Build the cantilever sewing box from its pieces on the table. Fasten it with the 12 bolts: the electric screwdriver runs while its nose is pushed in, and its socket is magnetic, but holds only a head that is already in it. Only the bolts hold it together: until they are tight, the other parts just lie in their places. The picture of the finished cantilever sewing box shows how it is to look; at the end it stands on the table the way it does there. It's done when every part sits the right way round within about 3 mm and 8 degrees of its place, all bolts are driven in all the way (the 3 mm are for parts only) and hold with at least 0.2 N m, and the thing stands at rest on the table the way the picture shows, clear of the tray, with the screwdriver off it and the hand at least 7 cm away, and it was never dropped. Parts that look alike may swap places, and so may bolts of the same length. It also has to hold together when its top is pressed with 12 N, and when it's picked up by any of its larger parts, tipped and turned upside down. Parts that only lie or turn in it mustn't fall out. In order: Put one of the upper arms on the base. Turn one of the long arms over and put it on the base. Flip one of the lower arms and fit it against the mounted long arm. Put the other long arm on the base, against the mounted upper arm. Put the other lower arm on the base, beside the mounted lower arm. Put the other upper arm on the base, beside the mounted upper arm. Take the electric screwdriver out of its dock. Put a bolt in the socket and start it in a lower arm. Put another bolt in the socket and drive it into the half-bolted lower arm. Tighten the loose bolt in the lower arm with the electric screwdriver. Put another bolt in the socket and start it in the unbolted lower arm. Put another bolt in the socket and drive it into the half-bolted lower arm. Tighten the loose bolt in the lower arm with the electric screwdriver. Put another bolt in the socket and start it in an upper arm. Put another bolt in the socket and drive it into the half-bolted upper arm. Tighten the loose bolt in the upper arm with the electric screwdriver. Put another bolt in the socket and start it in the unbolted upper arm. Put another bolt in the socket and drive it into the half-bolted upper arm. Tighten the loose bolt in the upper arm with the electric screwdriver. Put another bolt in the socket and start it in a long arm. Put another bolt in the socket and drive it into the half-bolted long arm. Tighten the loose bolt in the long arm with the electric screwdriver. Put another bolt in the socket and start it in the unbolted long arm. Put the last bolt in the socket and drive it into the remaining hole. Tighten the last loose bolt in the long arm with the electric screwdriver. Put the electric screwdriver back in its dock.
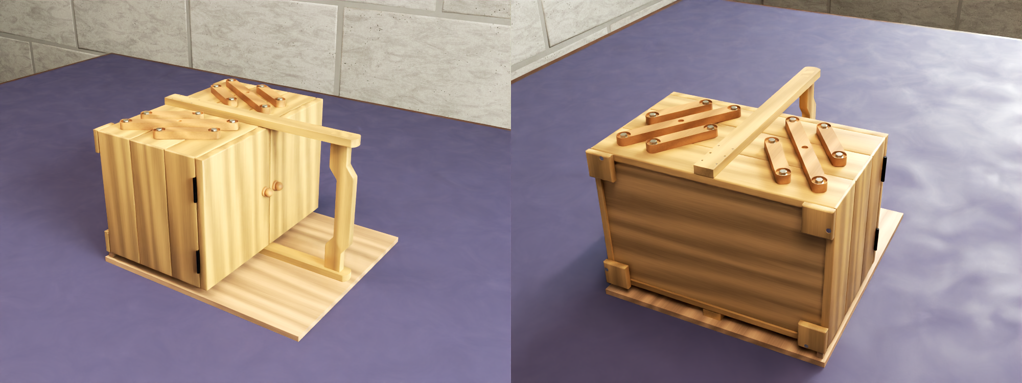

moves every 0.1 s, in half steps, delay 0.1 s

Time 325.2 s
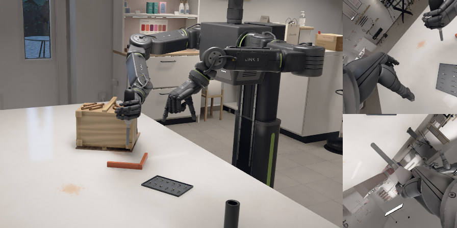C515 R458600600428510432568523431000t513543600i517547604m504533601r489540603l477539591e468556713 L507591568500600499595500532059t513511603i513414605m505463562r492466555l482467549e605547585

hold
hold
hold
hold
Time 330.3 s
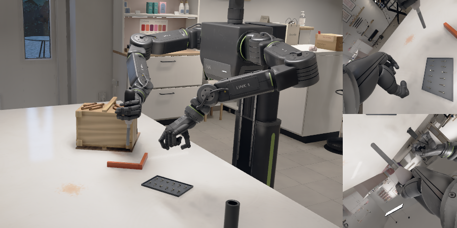C515 R458600600427510432568523431000t513543600i516547604m504533601r489540603l476539591e468556713 L505625579500600499597500526018t514483591i514441592m505463562r492466555l482467549e598555584

L496564525i501505500e470518498
L498544518t501496500i501504500
L500522511t500501500i501503499
Lt500497497i501509496m500500498r500500498l501500499
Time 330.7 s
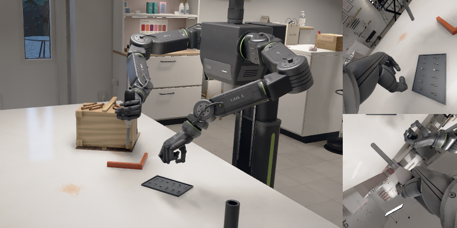C515 R458600600427510432568523431000t513543600i516547604m504533601r489540603l476539591e468556713 L504635583500600500597500524006t515475591i515448592m505463562r492466555l482467549e594558584

L501502504t501490494i502514492m500500497l501500498
Lt502486493i503515492r500500497
Lt501490496i500507497m500500497l500500498
Lt500504504i498490506m500500503r500500502l500500502
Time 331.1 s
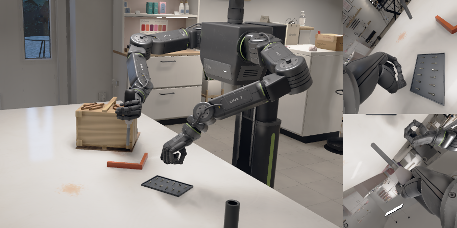C515 R458600600427510432568523431000t513543600i516547604m504533601r489540603l476539591e468556713 L504636583500600500597500524000t515468586i518459587m505463559r492466553l483467548e594558584

Lr500500502l500500502
Rt505511496 Li499492503m500501503
Lm500500501r500500501l500500501
Li499499500
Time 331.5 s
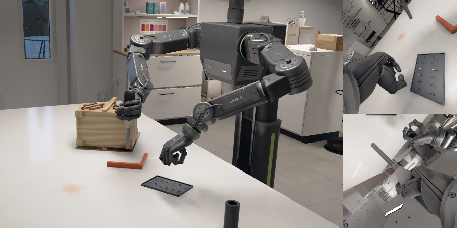C515 R458600600427510432568523431000t513542600i516547604m504533601r489540603l476539591e468556713 L504636583500600500597500524002t515472590i516449591m505464562r492466555l482467549e594558584

Rm500501501
Rt505512494
Rm500500501
Rm500499499
Rt504512495m500499500
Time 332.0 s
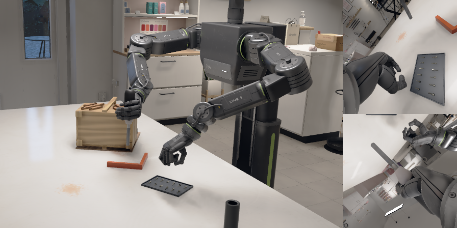C515 R458600600427510432568523431000t514542601i516547604m504532601r489540603l476539591e468556713 L504636583500600500597500524003t515472591i515449592m505464562r492466555l482467550e594558584

Rm500501501
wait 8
Rt503512495
hold
hold
hold
Rm500501500
hold
hold
Rm500501501
hold
hold
hold
L503502506503502500500
L503508509506504500500
L502520514510510499500
L505532520514512498500
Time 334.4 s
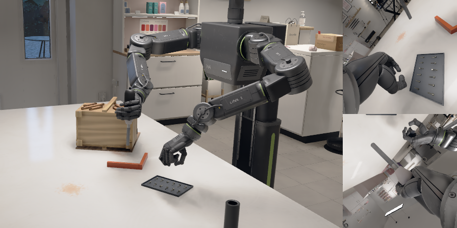C515 R458600600427510432568523431000t513542601i516547604m504532601r489540603l476539591e468556713 L505637583501600502597499523003t515472591i515449592m505464562r492466555l482467550e594558584

L506544527520516501500
L509554533524518502500
L510558534524516505500
L509556533521512508500
